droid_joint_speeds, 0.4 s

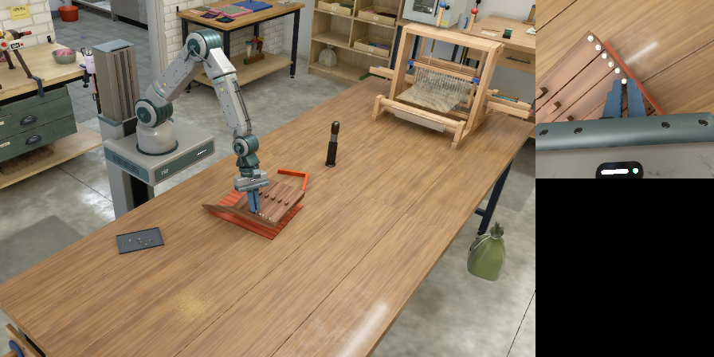R joints -11 34 -12 116 -5 12 34, 579 -17 856, 31 -12 -94, -46 -89 -4, 6. Torso joints 506. Base. Camera 1400 -1061 1863, -50 67 -55, 79 62 4

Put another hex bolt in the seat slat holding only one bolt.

[0.00, 0.01, 0.00, 0.00, 0.00, -0.02, 0.00, 1.00, 0.000, 0.000, 0.000, 0.000]
